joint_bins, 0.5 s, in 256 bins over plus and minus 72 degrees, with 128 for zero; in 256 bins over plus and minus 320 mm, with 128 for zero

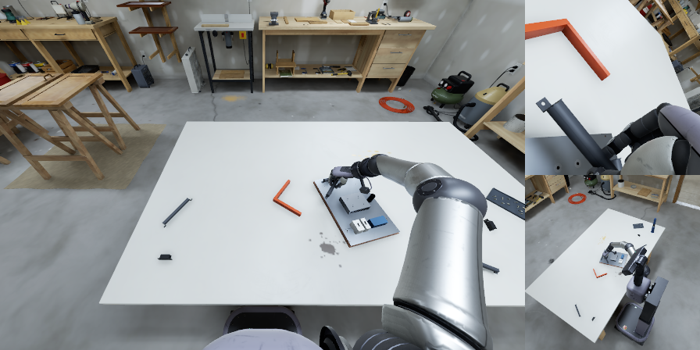R joints 103 38 20 53 14 -47 -97, 587 -301 831, 1 0 -100, 59 81 1, 3, tips 13 28 104, 13 50 105, 6 37 56, -9 35 50. Torso joints 767. Base. Head 0 50. Camera 129 -3 1436, 65 0 -76, 0 -100 0

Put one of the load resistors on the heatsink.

126 128 126 128 137 150 147 0 128 128 128 128 128 128 128 128 128 128 128 128 128 128 128 128 128 128
